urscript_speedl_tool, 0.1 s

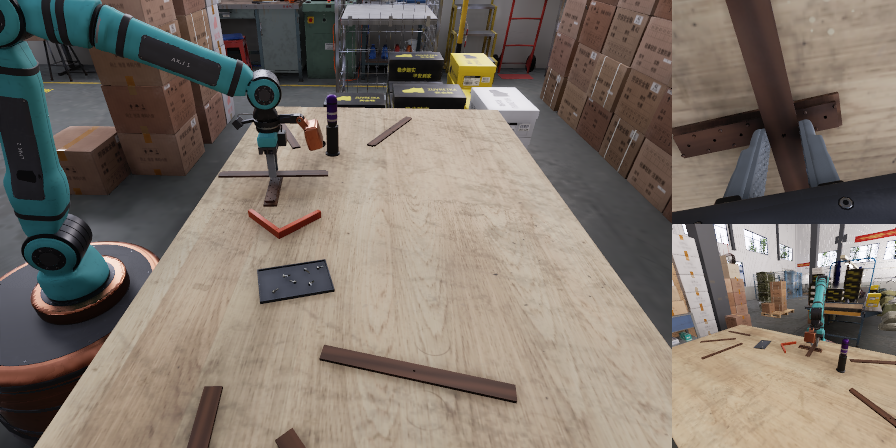R -183 526 1009, 1 100 0, -1 0 100, 28. Base. Camera 572, -1 58 82, 100 1 0

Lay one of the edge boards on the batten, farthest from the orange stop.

speedl(in_tool([0.000, 0.000, 0.000, 0.00, 0.00, 0.00]), a=5)
rq_move(196)
set_base([0.000, 0.000, 0.00])
